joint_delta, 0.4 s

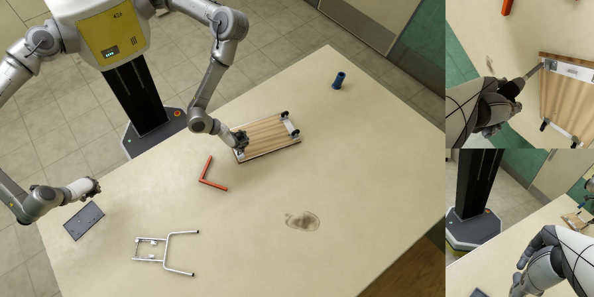R joints 47 77 -71 81 -55 72 74, 501 -405 870, -4 -7 -100, -29 95 -6, 0, tips 18 39 122, 19 62 123, 7 47 80, -11 43 71. L joints 95 33 -125 103 55 -87 51, 657 249 917, -1 95 -32, -84 17 51, 0, tips 25 -82 121, 25 -83 100, 6 -53 87, -12 -40 78. Torso joints 743. Base. Camera 1122 -135 1894, -41 23 -88, 57 82 -5

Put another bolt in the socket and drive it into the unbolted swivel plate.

R451514508386561526442500t500500500i500499500m500500499r500500500 L491498498495490504504500t504486489i500506499m500500496r500499494 B500500500
